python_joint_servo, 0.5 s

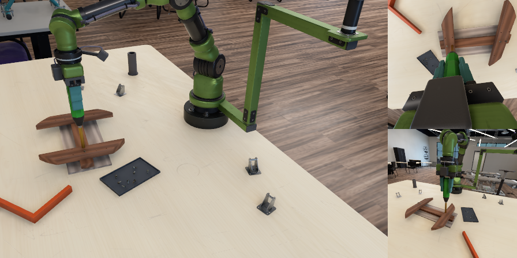R joints -28 29 -30 80 -11 88 -29, 468 60 199, 1 1 -100, 0 -100 -1, 33. Camera 602 977 674, -42 -74 -54, -88 47 3
arm.servo_j([-0.481, 0.513, -0.521, 1.396, -0.186, 1.534, -0.503])
arm.gripper.move(0.033)

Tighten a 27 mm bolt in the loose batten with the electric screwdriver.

arm.servo_j([-0.483, 0.513, -0.521, 1.409, -0.180, 1.517, -0.497])
arm.gripper.move(0.001)
